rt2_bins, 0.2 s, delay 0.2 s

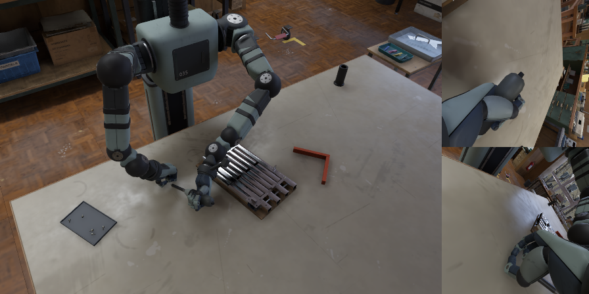R 375 -249 -3, 6 2 -100, -26 97 0, 0, tips 16 32 90, 17 44 91, 6 37 54, -9 36 48. L 543 -254 72, 31 -93 21, -46 5 89, 0, tips 30 -55 86, 16 -28 62, 4 -27 61, -8 -24 58. Base. Camera 1101 -506 939, -59 38 -71, 54 84 1

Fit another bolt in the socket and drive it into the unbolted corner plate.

0 128 128 128 128 128 128 253 127 128 128 128 128 128 128 128 129 128 128 129 128 128 128 128 128 128 255 128 128 128 128 128 128 129 128 128 129 128 128 128 128 128
